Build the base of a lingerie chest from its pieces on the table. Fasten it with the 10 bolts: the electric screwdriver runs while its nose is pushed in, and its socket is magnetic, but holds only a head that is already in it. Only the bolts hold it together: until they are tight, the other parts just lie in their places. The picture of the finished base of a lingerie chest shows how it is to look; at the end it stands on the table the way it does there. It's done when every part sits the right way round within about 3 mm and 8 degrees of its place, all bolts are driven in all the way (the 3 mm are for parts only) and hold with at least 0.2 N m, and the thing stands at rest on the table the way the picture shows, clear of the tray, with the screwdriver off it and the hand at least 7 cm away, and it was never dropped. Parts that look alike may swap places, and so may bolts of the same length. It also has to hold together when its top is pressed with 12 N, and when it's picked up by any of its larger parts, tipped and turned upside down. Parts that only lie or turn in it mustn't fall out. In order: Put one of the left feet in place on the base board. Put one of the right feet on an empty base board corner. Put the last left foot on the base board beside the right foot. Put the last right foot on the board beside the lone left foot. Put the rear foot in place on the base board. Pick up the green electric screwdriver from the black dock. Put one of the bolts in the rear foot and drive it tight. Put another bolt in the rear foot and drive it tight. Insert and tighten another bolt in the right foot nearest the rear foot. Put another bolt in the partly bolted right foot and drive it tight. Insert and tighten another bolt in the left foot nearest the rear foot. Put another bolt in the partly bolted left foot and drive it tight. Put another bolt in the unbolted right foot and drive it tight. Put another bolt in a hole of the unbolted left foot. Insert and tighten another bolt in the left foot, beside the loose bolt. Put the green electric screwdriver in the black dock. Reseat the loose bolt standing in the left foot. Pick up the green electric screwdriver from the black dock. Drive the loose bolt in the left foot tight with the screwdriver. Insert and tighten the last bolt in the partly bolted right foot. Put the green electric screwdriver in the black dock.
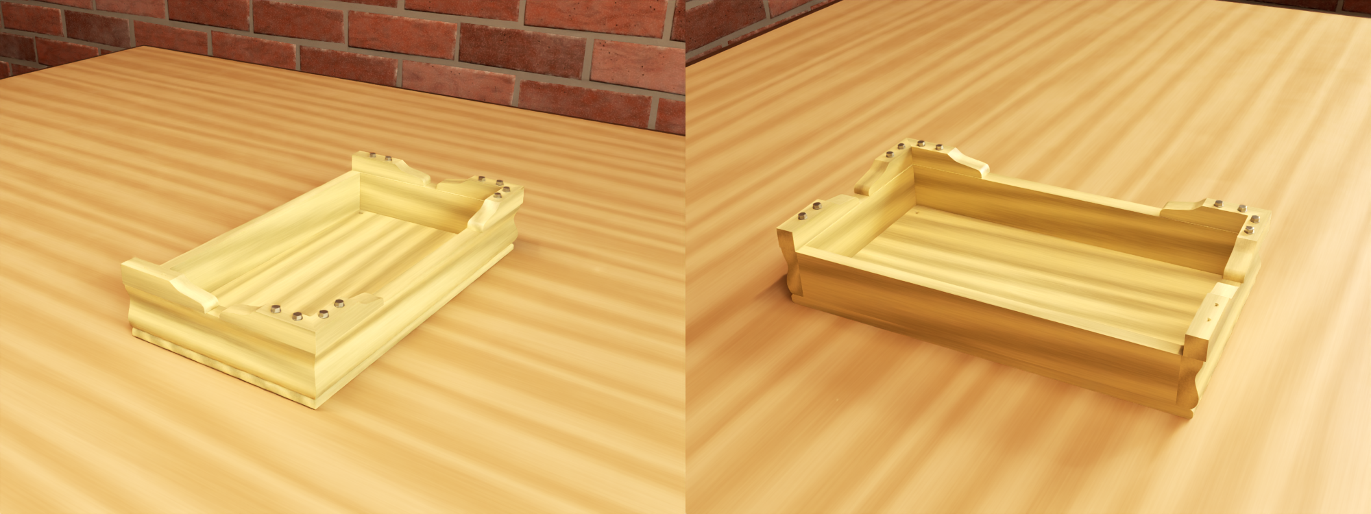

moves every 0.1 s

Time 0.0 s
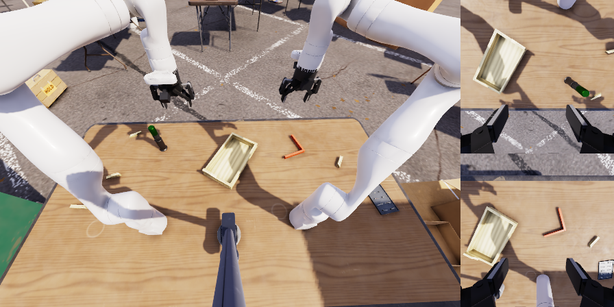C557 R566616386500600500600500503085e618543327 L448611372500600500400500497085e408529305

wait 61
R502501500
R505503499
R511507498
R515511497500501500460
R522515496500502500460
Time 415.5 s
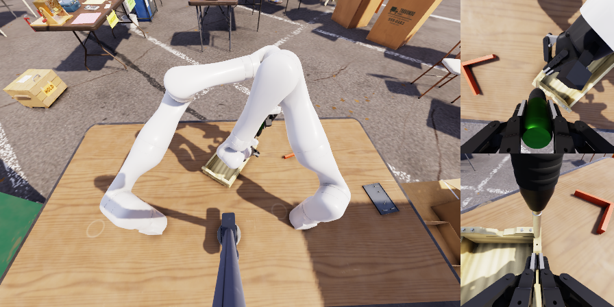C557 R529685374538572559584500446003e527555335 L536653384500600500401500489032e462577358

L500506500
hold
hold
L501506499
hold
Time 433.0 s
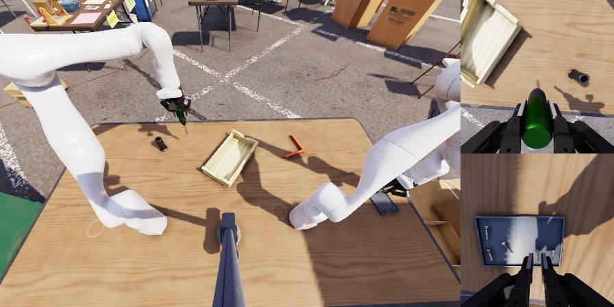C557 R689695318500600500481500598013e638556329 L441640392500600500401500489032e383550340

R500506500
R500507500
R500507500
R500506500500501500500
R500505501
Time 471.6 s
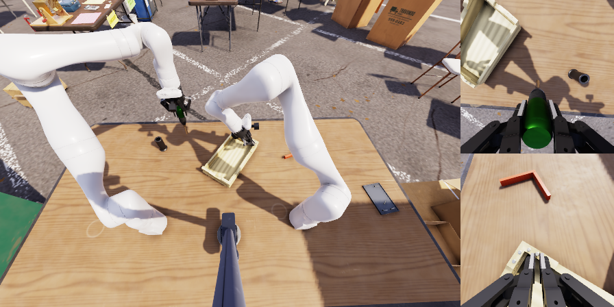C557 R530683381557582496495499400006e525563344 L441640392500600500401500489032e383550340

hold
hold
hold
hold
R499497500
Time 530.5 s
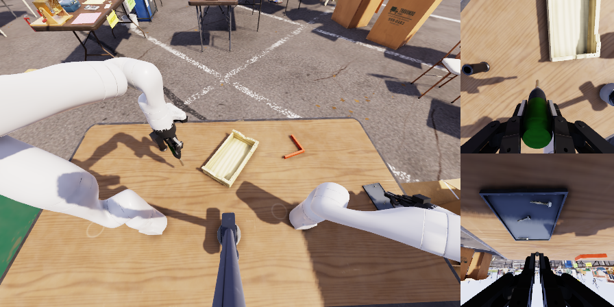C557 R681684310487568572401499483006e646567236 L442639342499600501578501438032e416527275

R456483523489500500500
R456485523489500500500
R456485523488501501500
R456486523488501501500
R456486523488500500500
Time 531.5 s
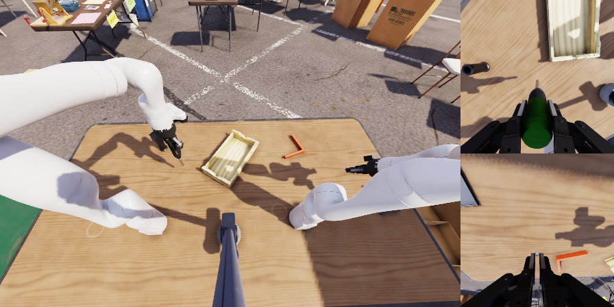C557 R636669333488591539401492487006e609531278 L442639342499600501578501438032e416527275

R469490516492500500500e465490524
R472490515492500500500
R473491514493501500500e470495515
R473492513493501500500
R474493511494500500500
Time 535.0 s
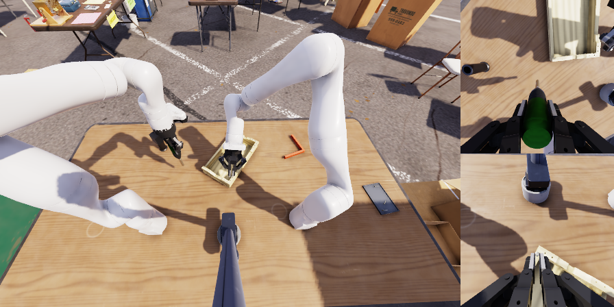C557 R500676331493583444400495505006e551551348 L442639342499600501578501438032e416527275

R499508501
R500507500
R500504500
R500503500
R500502500
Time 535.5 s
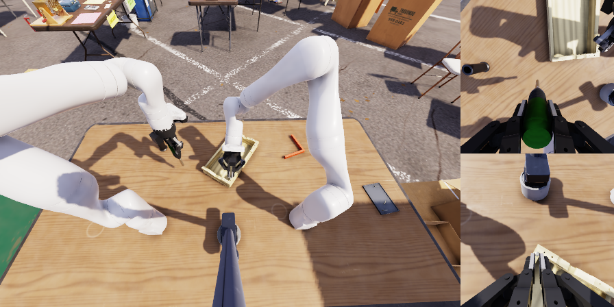C557 R500679331493583444400495505006e550553349 L442639342499600501578501438032e416527275

hold
hold
hold
R500500500
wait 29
R500501500
R500502500
R501502499
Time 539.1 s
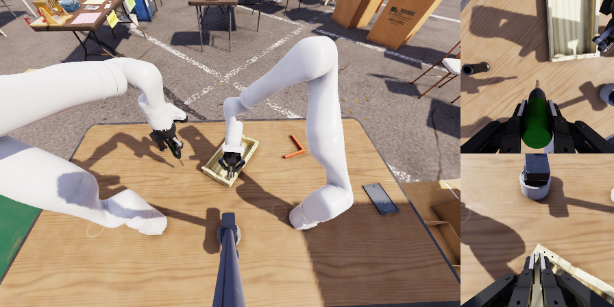C557 R500679331493583444400495505006e550553350 L442639342499600501578501438032e416527275

R501502499
hold
R500501500
R500501500
R500502500
R500502500
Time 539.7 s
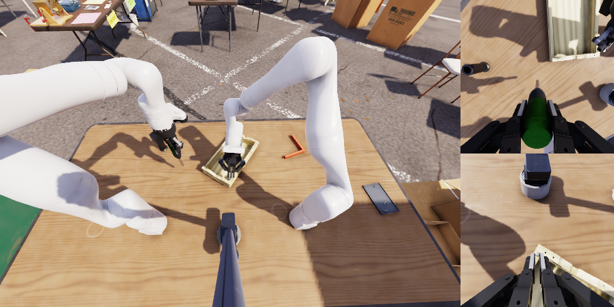C557 R500680331493583444400495505006e549554350 L442639342499600501578501438032e416527275

R499502500
hold
hold
R500501501
hold
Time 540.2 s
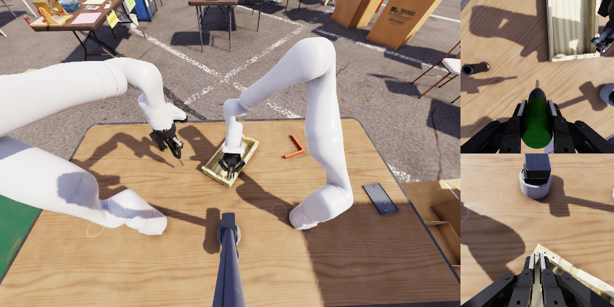C557 R500681331493583444400495505006e549554350 L442639342499600501578501438032e416527275

R500502500
R500502500
hold
hold
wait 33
R500501500
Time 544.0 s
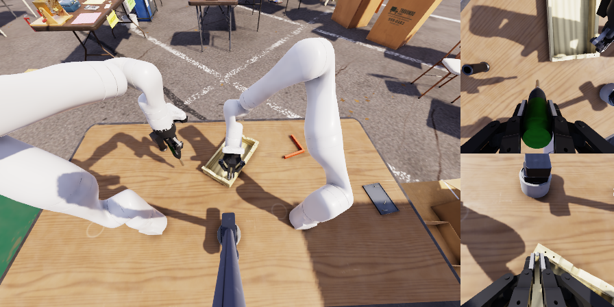C557 R500682331493583444400495505006e549555351 L442639342499600501578501438032e416527275

R500502500
R500503500
R500503500500500500514
R500502500500500500506
hold
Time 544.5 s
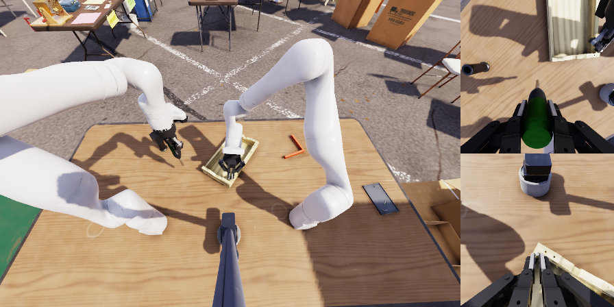C557 R500683331493583444400495505006e548555351 L442639342499600501578501438032e416527275

hold
L501499500
R500497501 L503499499
R500493502 L507499498500499500500
R501488504500501500500 L512498497500497500500
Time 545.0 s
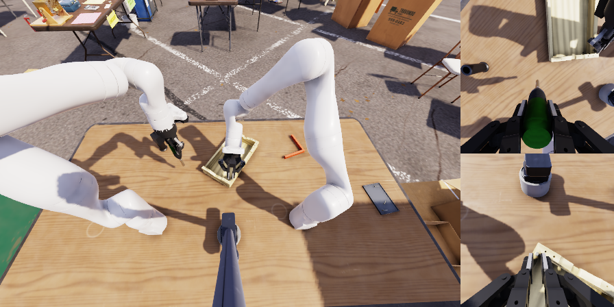C557 R500682331493583444400495505012e549555351 L443639342499600501578501438032e416527276

R501485505500502500500 L517498496500494500500
R501486505499507501500 L520498495500491500500
R501490504498512502500 L522498494500489500500
R503494504497515502495 L522497494500488499500
R503495504496515502500 L521498495500488499500
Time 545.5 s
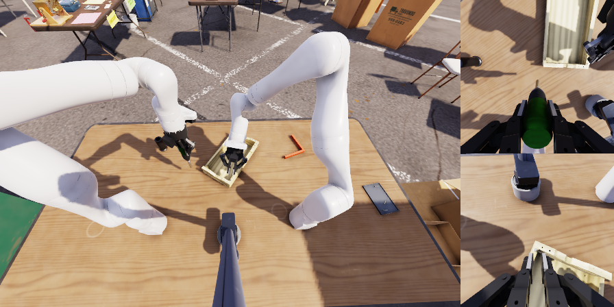C557 R501676333483581444402493520009e556551349 L454639339499600501588501452032e413527280

R504496504496514502500 L521498495500488500500
R504495504496514503500 L522498495500488500500
R504497504495515503500 L522498495500488500500e497501518
R505499504494515502500 L522498494499488500500
R506500503493515502500 L523498494500487500500e503501516
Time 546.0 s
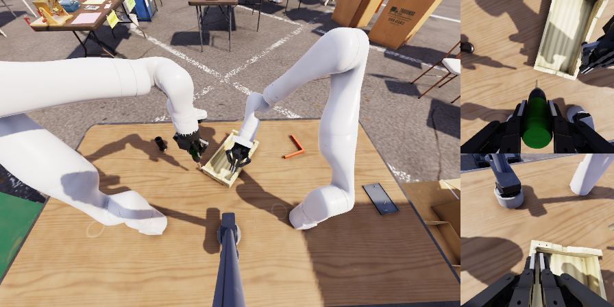C557 R502674335467576445410492543005e566550350 L464638337499600500596501471032e410527290

R506501504493515503500 L523498494500486500500
R505501503493514503500e523506511 L525498494500486499500e508501514
R505501503493512502500 L526498494500486499500
R505502503494511502500 L526498493500485500500e512502513
R504503502494510502500 L526499493500484500500
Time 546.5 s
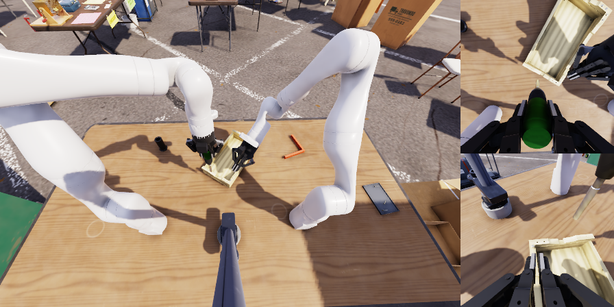C557 R506675337449567446425496566005e576552355 L478637333499600500600501499032e415528298

R503502502494508502500 L528499492500484500500e517502511
R503503502495507502500 L529501492500483500500
R502507502496505501500 L530502492500483499500e522503507
R502511500 L528505493500484500500e524503504
R501513500499501500500 L526508494501488499500
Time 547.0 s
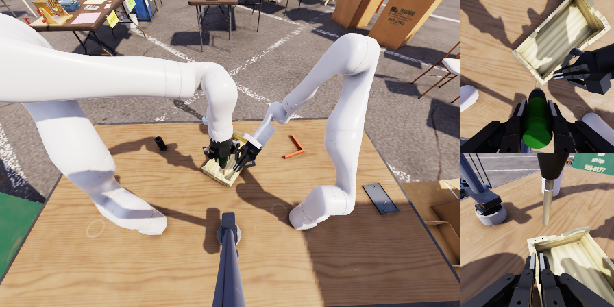C557 R507678338442562447432500574005e581557360 L493639329499600500596501529032e425529303

R501513500 L521512495500492500500
R500512500 L514513497500496499500
R500510500 L507513499
R500508500 L502511499
R500507500 L500509500500500500500
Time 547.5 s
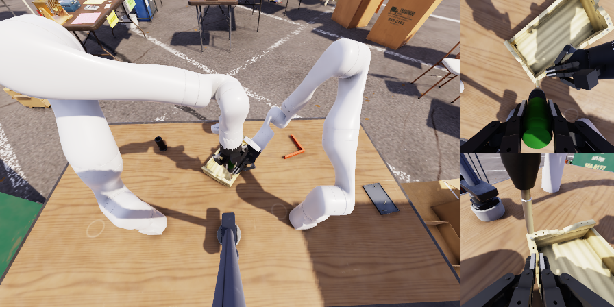C557 R507683338441561447433500574005e581562365 L499645327500600500593500537032e432531308

R500505501 L500506500
R500504500 L500504500
R500503500 L500502500
R500503500
R500503500 L500500500
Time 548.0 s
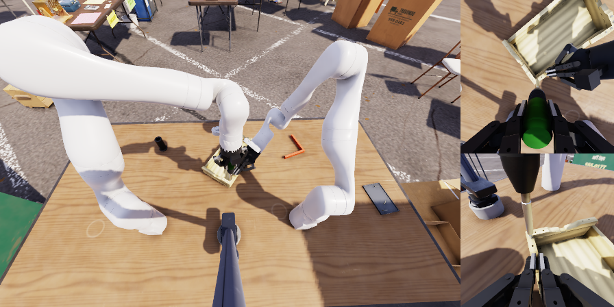C557 R507685338441561447433500574005e581564366 L499648327499600500593501536032e433532309

R500504500 L500500500
hold
hold
hold
hold
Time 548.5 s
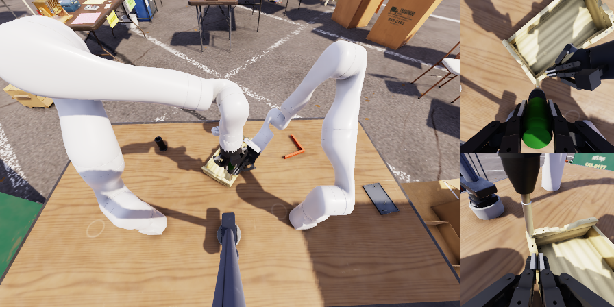C557 R507685338441561447433500574004e581564366 L499648327499600500593501536032e433532309

hold
hold
hold
hold
hold
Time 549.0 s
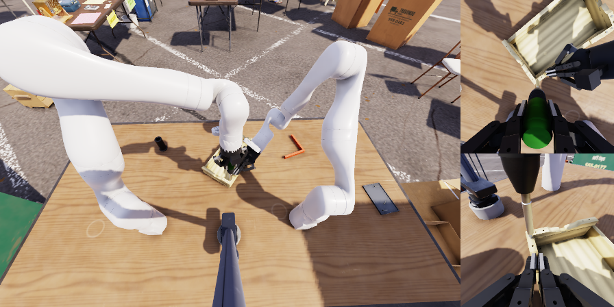C557 R507685338441561447433500574004e581564367 L499648327499600500593501536032e433532309

hold
hold
hold
hold
hold
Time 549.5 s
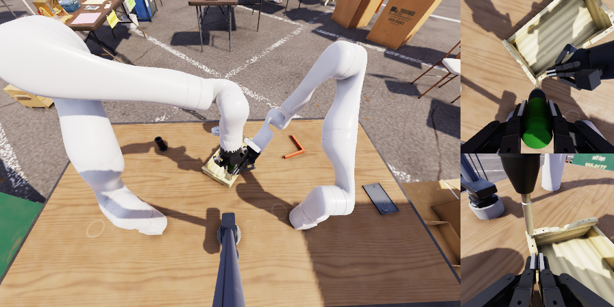C557 R507685338441561447433500574004e581564367 L499648327499600500593501536032e433532309

hold
hold
hold
hold
hold
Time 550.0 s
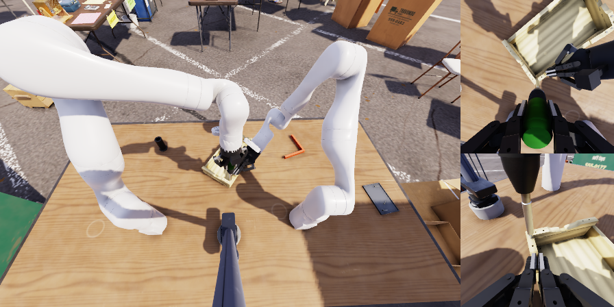C557 R507685338441561447433500574004e581564367 L499648327499600500593501536032e433532309

hold
hold
hold
hold
hold
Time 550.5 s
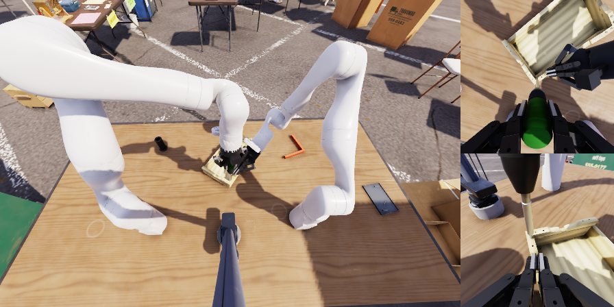C557 R507685338441561447433500574004e581564367 L499648327499600500593501536032e433532309

hold
hold
hold
hold
hold
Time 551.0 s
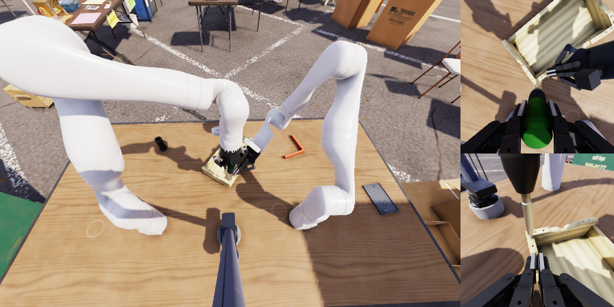C557 R507685338441561447433500574004e581564367 L499648327499600500593501536032e433532309

hold
hold
hold
L500501500
L500502500
L500502500
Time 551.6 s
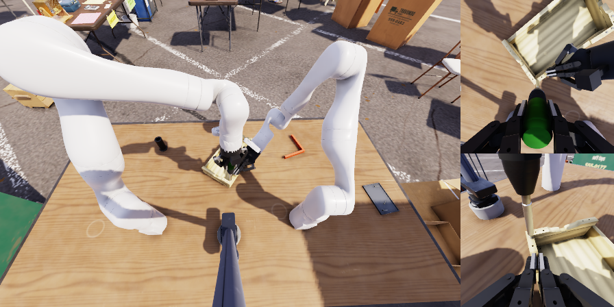C557 R507685338441561447433500574004e581564367 L499649327499600500593501536032e433532309

L500502500
L500502500
L500502500
L500502500
L500503500
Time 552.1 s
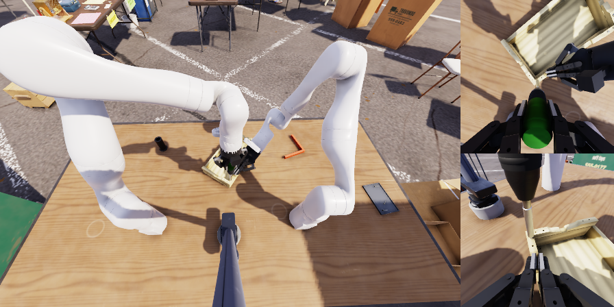C557 R507685338441561447433500574004e581564367 L500650328499600500593501536032e433532310

L500502500
L499503500
L499505500
L499505499
L499505499
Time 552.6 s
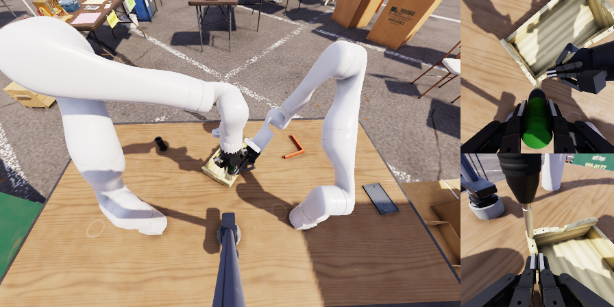C557 R507685338441561447433500574004e581564367 L500651327500600500593500536032e434532310

L499505499
L501505500
L501505500
L501505501
L500505501
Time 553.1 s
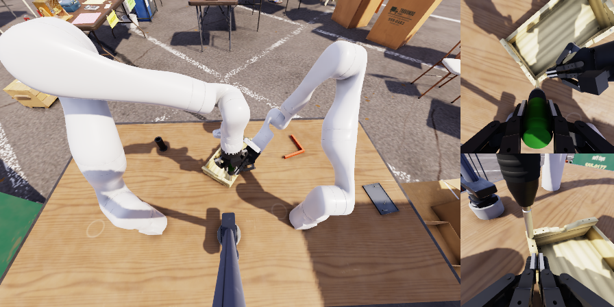C557 R507685338441561447433500574004e581564367 L500652327499600500593501537032e435533311

L499504501
L498504501
hold
L498504500
L499504499
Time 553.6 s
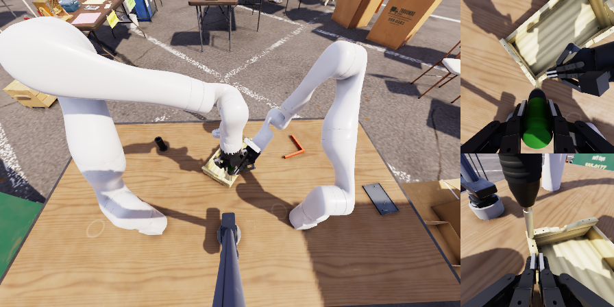C557 R507685338441561447433500574003e581564367 L499652328499600499593501536032e434533310

hold
L500504500
hold
hold
L500504500
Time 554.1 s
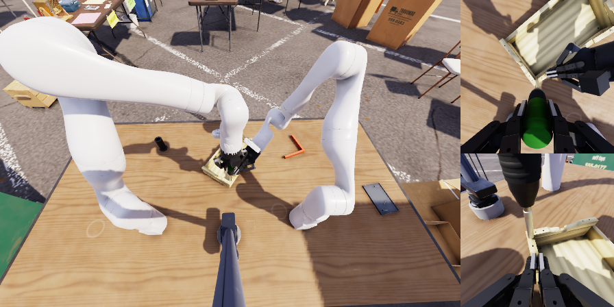C557 R507685338441561447433500574003e581564367 L500652328499600500593501536032e434533310

hold
hold
L500504500
hold
L500505500
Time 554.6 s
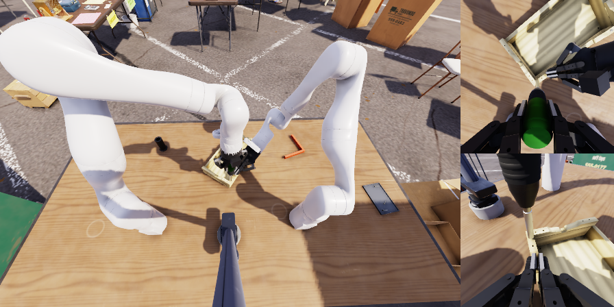C557 R507685338441561447433500574003e581564367 L500652327499600500593501537032e435533311

hold
hold
hold
hold
L499505500
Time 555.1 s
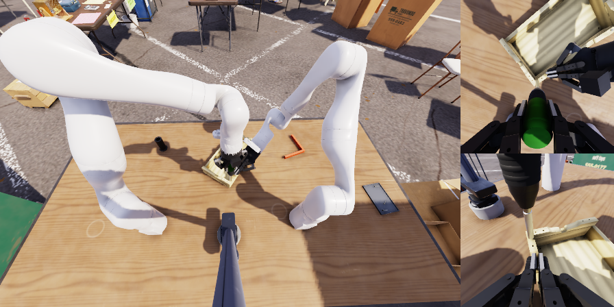C557 R507685338441561447433500574003e581564367 L500652327499600500593501537032e435533311

hold
hold
hold
hold
L500505500
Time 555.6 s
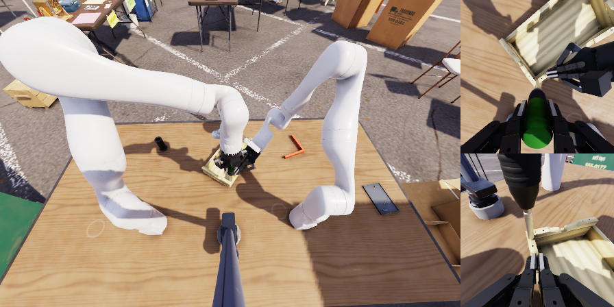C557 R507685338441561447433500574003e581564367 L500653327499600500593501537032e435533311

hold
hold
hold
hold
hold
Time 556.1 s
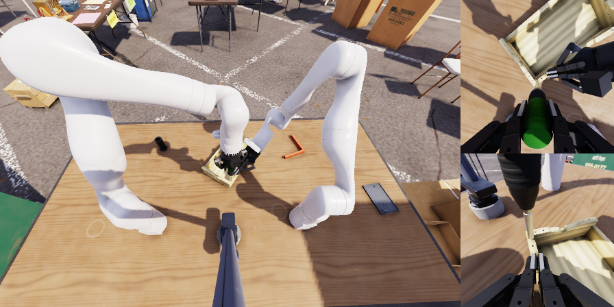C557 R507685338441561447433500574003e581564367 L500653327499600500593501537032e435533311

hold
L499505500
hold
hold
hold
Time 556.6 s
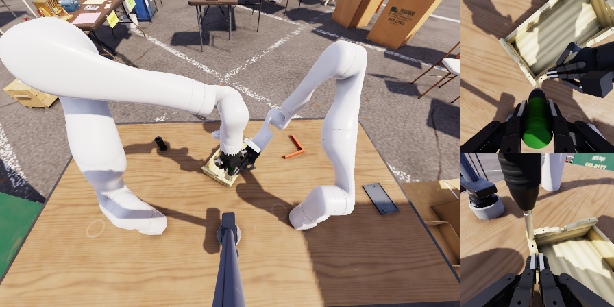C557 R507685338441561447433500574003e581564367 L500653327499600500593501537032e435533311

hold
hold
hold
hold
L500505500
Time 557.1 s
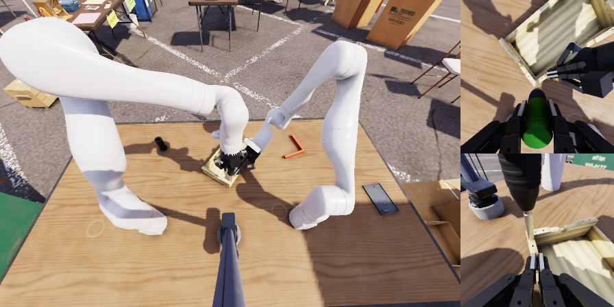C557 R507685338441561447433500574003e581564367 L500653328499600500593501537032e435533311

hold
hold
hold
hold
L499505500
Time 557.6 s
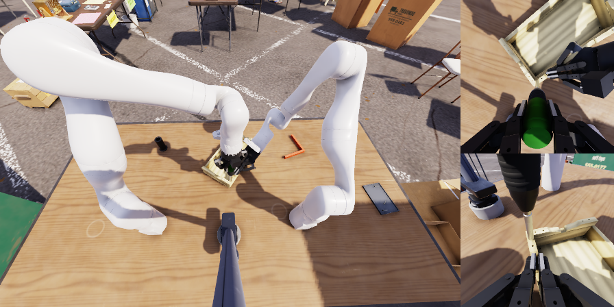C557 R507685338441561447433500574005e581564367 L500653328499600500593501537032e435533311

hold
hold
hold
hold
hold
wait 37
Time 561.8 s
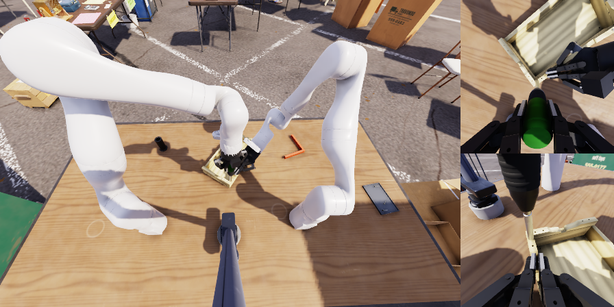C557 R507685338441561447433500574004e581564367 L500654328499600500593501537032e435533311

hold
hold
hold
hold
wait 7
L499502500
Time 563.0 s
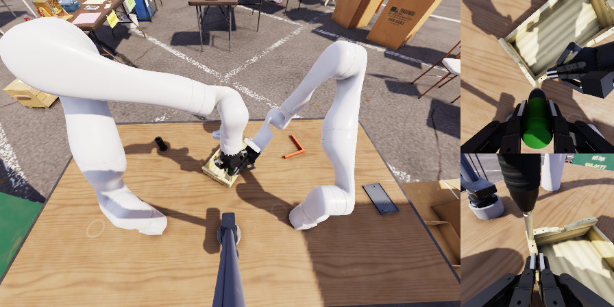C557 R507685338441561447433500574004e581564367 L500654328499600500593501537032e435533311

L499499500
L499496500
L500495500
L500492500
R501502500 L500489500
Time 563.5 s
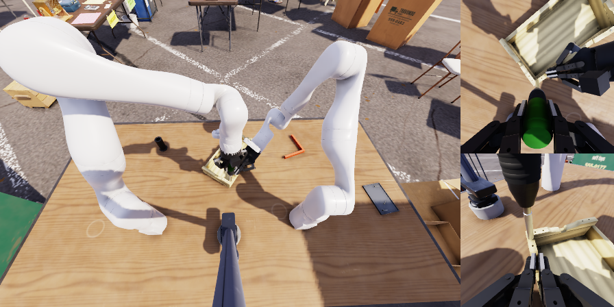C557 R507685338441561447433500574004e581564367 L499651328500600500593500536032e434532310

R501499500 L500489500
R501496500 L499490500
R501493500 L499486500
R502490502 L496481501
R505486503 L486479503
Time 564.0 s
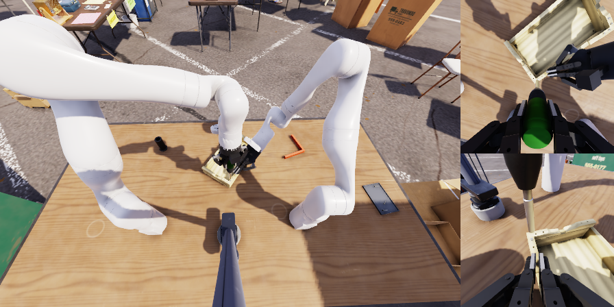C557 R507683338441561447433500574005e581561364 L499645328500600500593500536032e431531307

R511483503500500500507 L473481505
R521482500500500500500 L461486508
R532485498501500499500 L454491509
R543491494502500497500 L451495510
R549496492503500496500 L450498510
